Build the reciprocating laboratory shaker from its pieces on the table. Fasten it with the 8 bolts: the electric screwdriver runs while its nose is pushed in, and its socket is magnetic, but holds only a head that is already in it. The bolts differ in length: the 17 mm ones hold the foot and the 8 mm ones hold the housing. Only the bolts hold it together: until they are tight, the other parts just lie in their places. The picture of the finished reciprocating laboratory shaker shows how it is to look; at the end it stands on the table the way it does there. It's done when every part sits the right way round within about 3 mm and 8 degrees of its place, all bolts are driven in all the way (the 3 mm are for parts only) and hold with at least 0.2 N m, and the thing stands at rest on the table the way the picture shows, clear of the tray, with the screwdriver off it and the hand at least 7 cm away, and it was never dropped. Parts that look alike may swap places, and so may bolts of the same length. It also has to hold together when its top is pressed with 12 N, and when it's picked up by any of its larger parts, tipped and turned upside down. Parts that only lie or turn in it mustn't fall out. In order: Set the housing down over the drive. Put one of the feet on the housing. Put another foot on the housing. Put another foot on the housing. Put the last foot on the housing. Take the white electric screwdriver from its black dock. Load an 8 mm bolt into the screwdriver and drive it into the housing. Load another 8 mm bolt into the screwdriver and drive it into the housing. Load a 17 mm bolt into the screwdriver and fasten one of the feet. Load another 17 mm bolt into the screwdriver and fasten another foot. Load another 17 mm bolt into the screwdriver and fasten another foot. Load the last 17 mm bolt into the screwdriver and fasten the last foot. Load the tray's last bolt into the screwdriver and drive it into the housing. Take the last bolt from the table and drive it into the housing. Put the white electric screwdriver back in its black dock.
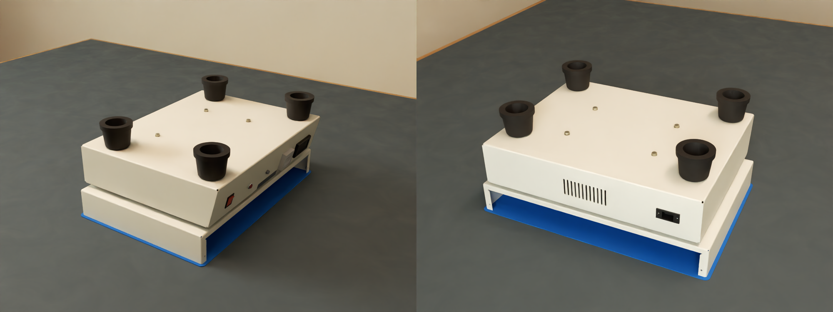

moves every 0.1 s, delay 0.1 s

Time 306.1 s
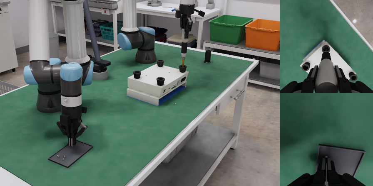C525 R437672502495599487594500465002 L561601643500600499519499402034

L501500500
L500502500
L500502500
hold
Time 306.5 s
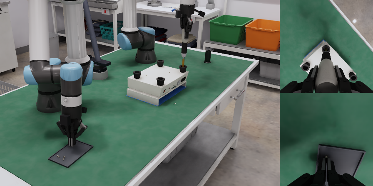C525 R437672502495599487594500465002 L561601643500600499519499402034

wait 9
L500503500
L500504500
L500505500
L500505500
